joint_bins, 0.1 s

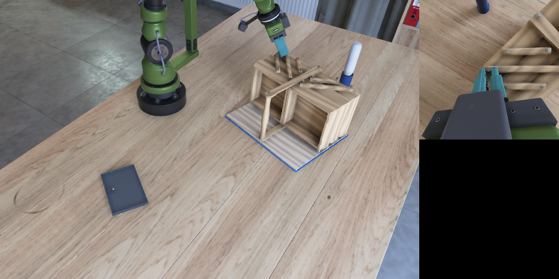R joints -55 0 -17 122 -6 36 -14, 314 253 948, 33 30 -90, 64 -77 -2, 11. Camera 708 -728 1533, -41 59 -69, 82 57 1

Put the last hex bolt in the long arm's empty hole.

128 128 128 128 128 128 128 30
